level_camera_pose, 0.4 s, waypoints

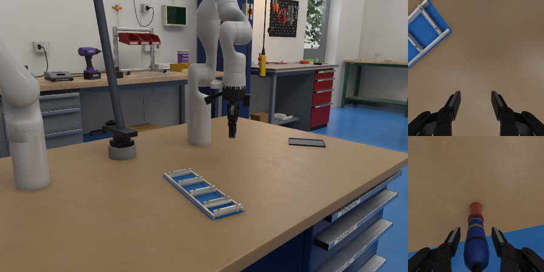R -718 242 585, -1 100 0, 47 0 -88, 56. L 98 277 1104, 0 100 0, 14 0 99, 55. Camera 408, 0 26 96, 100 -1 0
R321561396499600500547500412056 L525569526500600500514500599055

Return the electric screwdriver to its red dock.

R321555396500600500547500412056
